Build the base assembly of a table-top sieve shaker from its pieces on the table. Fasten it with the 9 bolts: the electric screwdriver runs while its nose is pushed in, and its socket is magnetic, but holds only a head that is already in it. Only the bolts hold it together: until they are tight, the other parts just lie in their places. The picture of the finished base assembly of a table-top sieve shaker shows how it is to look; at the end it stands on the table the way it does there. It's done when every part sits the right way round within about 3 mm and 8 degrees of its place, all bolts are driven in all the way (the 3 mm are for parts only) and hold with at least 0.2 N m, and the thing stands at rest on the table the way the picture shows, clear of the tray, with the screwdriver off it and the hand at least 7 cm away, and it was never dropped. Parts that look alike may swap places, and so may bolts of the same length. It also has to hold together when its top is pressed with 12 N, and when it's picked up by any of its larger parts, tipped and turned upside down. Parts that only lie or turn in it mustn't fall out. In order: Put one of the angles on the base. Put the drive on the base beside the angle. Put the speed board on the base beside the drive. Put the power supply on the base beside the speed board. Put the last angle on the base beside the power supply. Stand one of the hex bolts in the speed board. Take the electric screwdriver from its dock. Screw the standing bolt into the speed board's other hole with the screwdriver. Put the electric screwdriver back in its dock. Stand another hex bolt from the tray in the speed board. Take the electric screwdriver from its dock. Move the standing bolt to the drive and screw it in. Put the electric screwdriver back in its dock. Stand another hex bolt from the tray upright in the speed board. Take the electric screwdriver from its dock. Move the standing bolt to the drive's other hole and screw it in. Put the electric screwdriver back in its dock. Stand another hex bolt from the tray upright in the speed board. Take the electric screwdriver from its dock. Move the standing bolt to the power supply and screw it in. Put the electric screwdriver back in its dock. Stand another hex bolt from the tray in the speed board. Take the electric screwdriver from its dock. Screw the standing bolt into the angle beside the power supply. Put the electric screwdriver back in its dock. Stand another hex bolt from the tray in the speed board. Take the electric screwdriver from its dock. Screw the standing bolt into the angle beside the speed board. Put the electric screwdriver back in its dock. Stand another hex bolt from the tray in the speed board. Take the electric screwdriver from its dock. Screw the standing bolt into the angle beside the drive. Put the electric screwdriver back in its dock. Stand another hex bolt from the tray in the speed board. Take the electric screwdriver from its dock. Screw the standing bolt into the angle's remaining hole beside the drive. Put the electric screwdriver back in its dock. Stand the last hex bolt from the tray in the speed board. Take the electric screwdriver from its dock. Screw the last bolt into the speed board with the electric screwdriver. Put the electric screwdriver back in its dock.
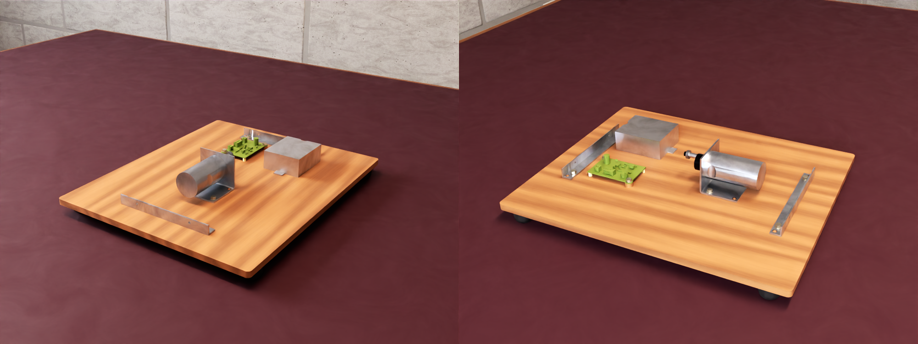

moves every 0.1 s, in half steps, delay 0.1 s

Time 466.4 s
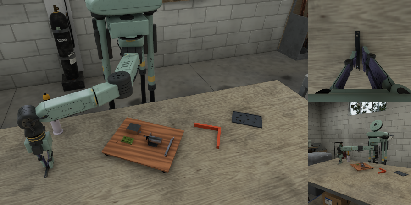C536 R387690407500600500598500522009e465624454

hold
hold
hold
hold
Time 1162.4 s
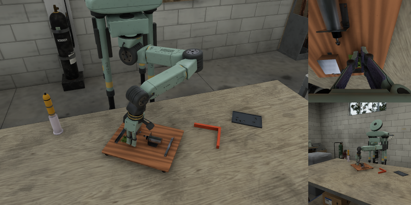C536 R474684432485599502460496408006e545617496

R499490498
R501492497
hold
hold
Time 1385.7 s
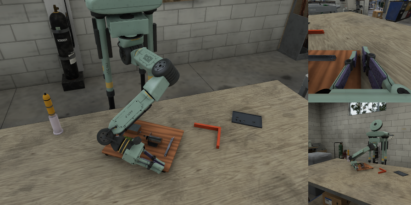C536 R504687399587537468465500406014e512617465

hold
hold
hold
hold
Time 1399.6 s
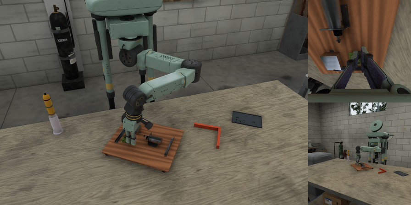C536 R474683432488599508460502408006e543629492

R502506499
hold
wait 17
R501500502
hold
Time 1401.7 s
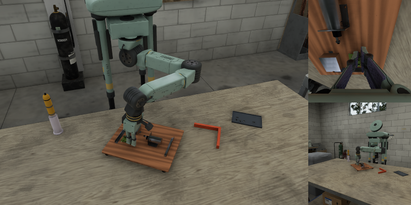C536 R474683432488599507460502408006e544630493

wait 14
R499502498
hold
R499504498
R498504501
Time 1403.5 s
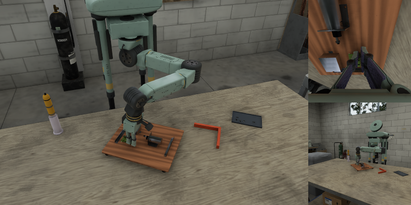C536 R474684431488599507460502408006e544630492

R498504501
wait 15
R500502500
R502500499
R502494499
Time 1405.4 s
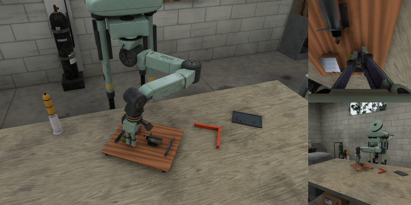C536 R474684431488599508460502408006e543630492

R500490500
R500490500
R500494500
hold
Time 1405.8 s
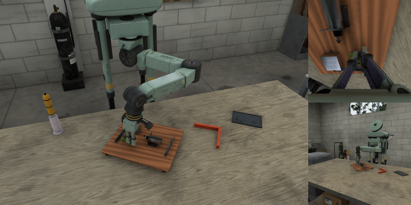C536 R474682431488599507460502408006e543629492

R500498500
hold
hold
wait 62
R501504502
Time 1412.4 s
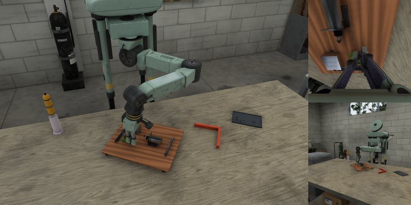C536 R474682431488599507460502408006e543629492

R501506502499500503500
R501506502
R501506502
hold
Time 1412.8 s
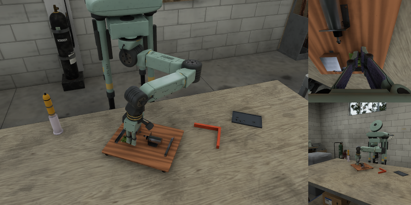C536 R474683432487599507460501408006e544630493

hold
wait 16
R500500500497500499500
hold
hold
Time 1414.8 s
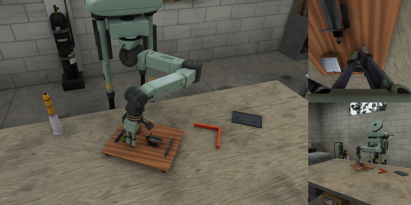C536 R474683432487599506460500408006e544630494

hold
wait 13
R501504502
R501506502
R500506500
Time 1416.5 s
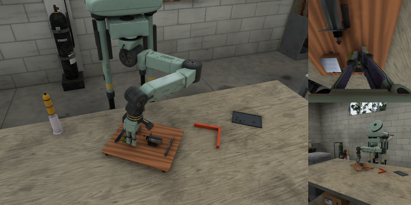C536 R475684432487599506460500408006e544630494

R499504498
hold
hold
R500504500
hold
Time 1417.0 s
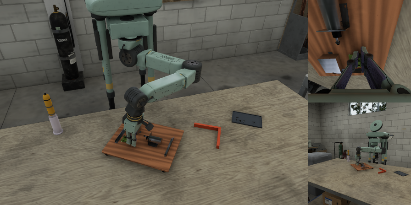C536 R474685432487599506460500408006e544631494

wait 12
R500502500
R500504500
R500504500
R502504499
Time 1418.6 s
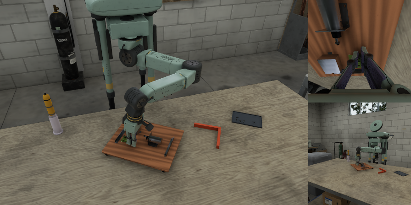C536 R474685432487599506460500408006e544631494

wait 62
R500500500
R500498500
hold
hold
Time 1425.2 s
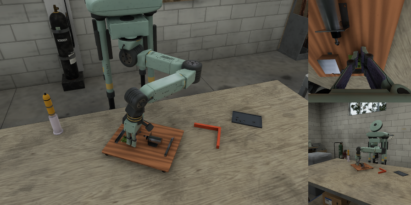C536 R474685432487599506460500408006e544631494

hold
hold
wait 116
R500500500500500500515
R500500500500500500505
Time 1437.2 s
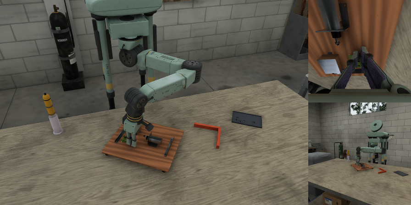C536 R474685432487599506460500408008e544631494

hold
hold
hold
R502496499
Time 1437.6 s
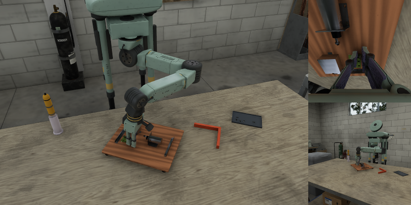C536 R474685432487599506460500408011e544631494

R502492499
R500488500
R497482502500502500500
R491470505500508500500
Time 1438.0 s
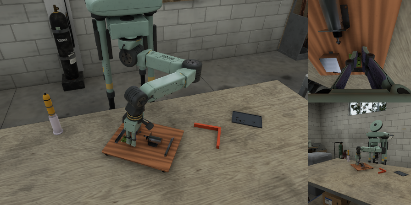C536 R474682432487599506460500408011e544629494

R484458509499516498540
R469454515499528498540
R455456521499538498540
R433462529498544497538
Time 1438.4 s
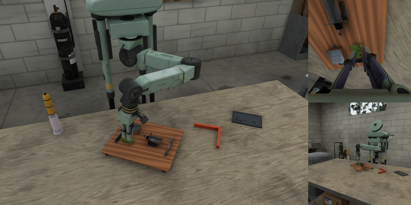C536 R468673435489599507443500418027e542624490

R418466533498550497500e461484451
R410472540498554497500
R408476541498554497500
R409478542497552499500
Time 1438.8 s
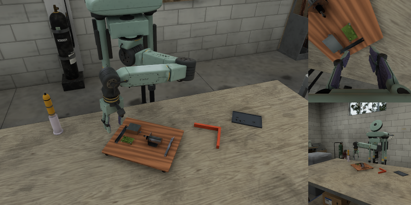C536 R449666444496600508415501447056e531620479

R408478541497552499500
R406478542497552499500
R404476541497552499500e425468453
R405476540496552500500e424454463
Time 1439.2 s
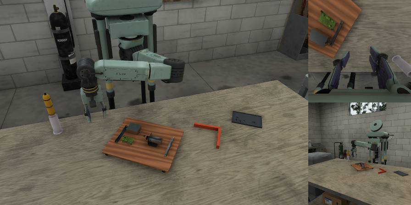C536 R429661453500600506401501484056e516614468

R407474539497552502500
R407472539497552502500
R409474538497552502500
R407476539497554502500
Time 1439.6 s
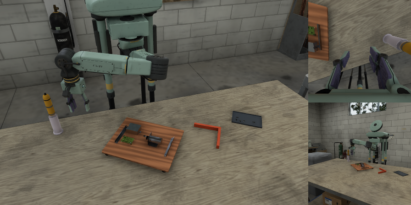C536 R409656462501600503403501524056e497608461

R411476537497550502500
R420478534497546502500
R432480530498540504500
R452488520499526503500
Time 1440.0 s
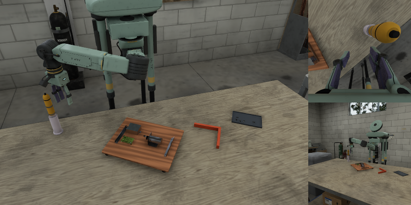C536 R391651470501600501417501556056e479605457

R468494513499518503500
R485498506
hold
hold
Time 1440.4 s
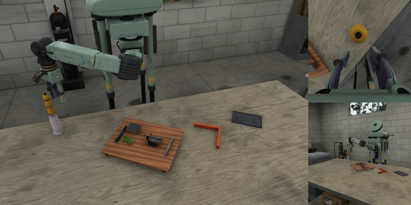C536 R387650472500600500422500562056e474605457

hold
R500500500
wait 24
R498500497
R493504492
R489506485
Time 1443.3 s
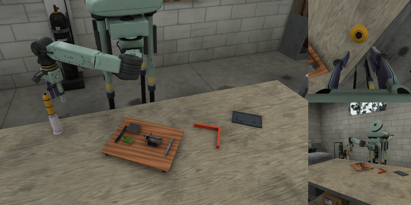C536 R387650471500600500422500562056e474605457

R486508476
R481510467
R478512464
R477508467
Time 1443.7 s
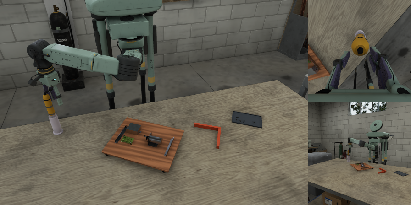C536 R383652465500600500422500562056e471607457

R479504475
R484504484
R490502490
hold
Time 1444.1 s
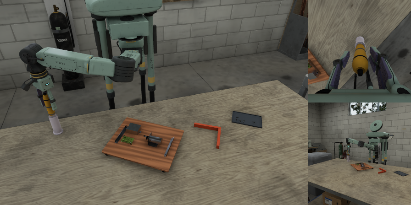C536 R379653461500600501422500562056e468607456

R499500498
R500500500500500500460
R500500500500500500460
R500500500500500500460
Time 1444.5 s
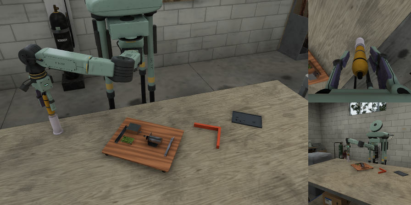C536 R379653460500600500422500562051e467607456

R500500500500500500460
R500500500500500500463
hold
hold
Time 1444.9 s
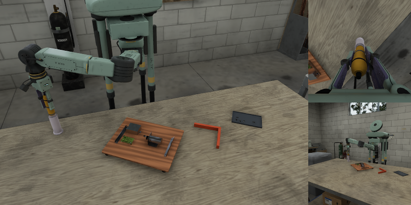C536 R379653460500600500422500562029e467607456

hold
hold
hold
hold
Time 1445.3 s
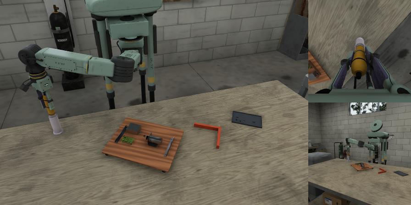C536 R379653460500600500422500562029e468607456

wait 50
R500494500
R500484500
R500468500
R500452500
R499438498e491478505
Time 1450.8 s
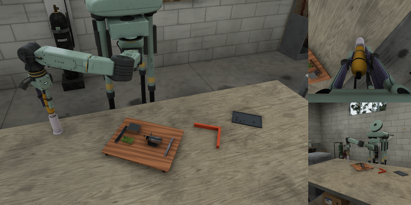C536 R379649460500600500422500562029e467604457

R500428500
R500424500
R503422498
R516430496
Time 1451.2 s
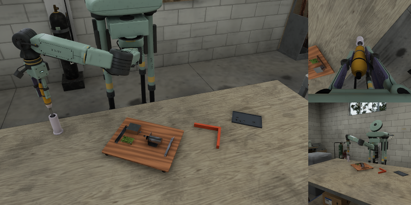C536 R379633460500600500422500562029e465597460

R535450492500498500500
R558470485500494500500
R580490480500494500500
R595504476500492500500
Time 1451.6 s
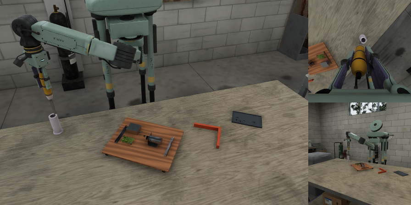C536 R388624458500600500420500560029e475594461

R601512475500492500500
R601512475501492497500e597498525
R601512475501492497500
R599510476502492499500
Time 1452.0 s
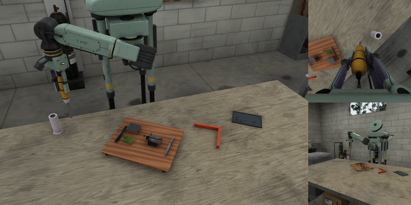C536 R412627451500600500416500555029e496596465

R601510475500492500500e588510533
R602510477499492498500e586490550
R603510479499492498500
R600508478502492499500
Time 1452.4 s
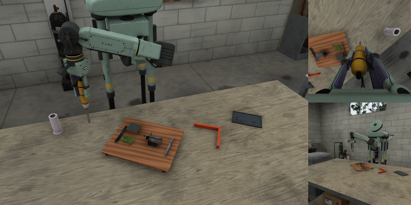C536 R435629446500600499413500550029e516597474

R597508477502492499500e567510545
R602510477500492500500e564488560
R600510478500492500500
R597516477499494498500
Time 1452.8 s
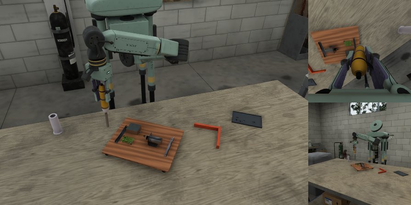C536 R456632440499600500410499544029e530598485

R592526476499494498500e545518543
R573534479e535496545
R551536485500496500500
R532532491
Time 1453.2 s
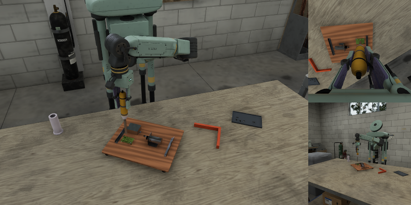C536 R471638436500600500409500542029e538600493

R516526496
R504514500
R500504500
hold
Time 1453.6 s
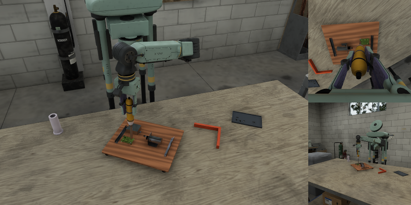C536 R474643435500600500409500541029e540602494

hold
hold
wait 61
R500494500
R498490501
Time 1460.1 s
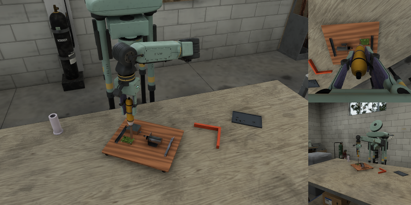C536 R474643435500600500409500541029e540602494

R494482501
R490476503
R478468506
R462464510
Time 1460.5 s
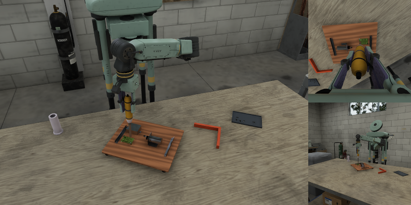C536 R472638436500600500409500541029e538599493

R442466515
R426474519
R413480524499500498500
R407486527
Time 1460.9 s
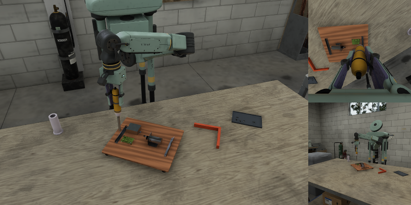C536 R456632440501600500409501541029e530593488

R405490526
R400492522
R398490519e430500445
R398488519500500500500
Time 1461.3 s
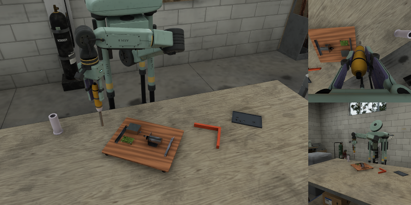C536 R435630445501600500409501541029e516589478

R402488521e423490458
R402486526e421498458
R403488527e417510455
R398490528
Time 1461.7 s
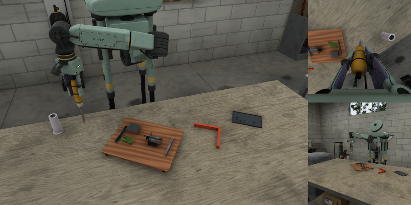C536 R414628451502600500409502541029e498589469

R398490528500500500500
R401490528
R406494525e412494488
R411498521e412520479
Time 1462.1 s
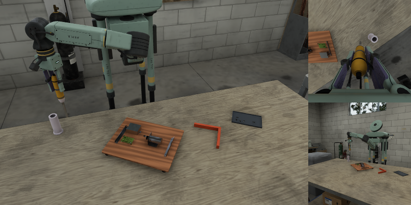C536 R392626457502600500409502541029e478586465

R427510516
R443524514e446520487
R465540508
R480558502500502500500
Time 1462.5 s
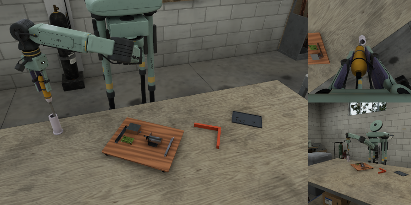C536 R379631460502600499409502541029e466591462

R494570497
R499564498
R503554501
R502544503
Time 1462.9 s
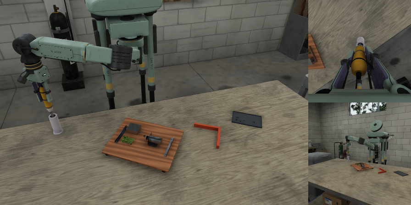C536 R379645460503600500409502541029e466597460

R501534502
R501526502
R499518503
R498512501
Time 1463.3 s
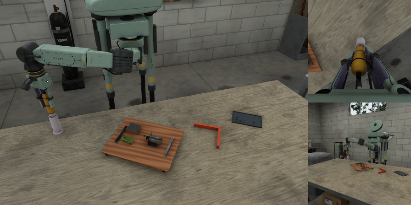C536 R379652461502600500409502541029e467599459

R500506500
R500502500
hold
R500500500
hold
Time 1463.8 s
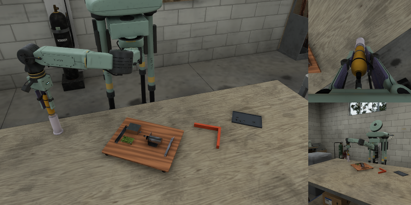C536 R378653461502600500409502541029e467600459

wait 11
R502500499500500500527
hold
hold
hold
